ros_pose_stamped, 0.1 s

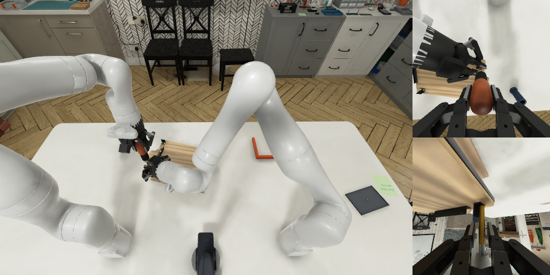R 327 232 897, 52 62 -59, -77 64 0, 22. L 333 239 1023, 1 2 -100, 7 100 2, 34. Camera -84 -1 1581, 63 -1 -77, -1 -100 0
right_pose: {position: {x: 0.3266, y: 0.2316, z: 0.8970}, orientation: {x: -0.375, y: 0.808, z: 0.194, w: 0.410}}
right_gripper: {position: 0.0219}
left_pose: {position: {x: 0.3331, y: 0.2393, z: 1.0229}, orientation: {x: 0.036, y: 0.999, z: 0.009, w: 0.005}}
left_gripper: {position: 0.0338}

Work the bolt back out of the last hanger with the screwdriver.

right_pose: {position: {x: 0.3266, y: 0.2316, z: 0.8972}, orientation: {x: -0.375, y: 0.809, z: 0.193, w: 0.410}}
left_pose: {position: {x: 0.3330, y: 0.2387, z: 1.0234}, orientation: {x: -0.030, y: 1.000, z: 0.007, w: 0.005}}
left_gripper: {position: 0.0000}
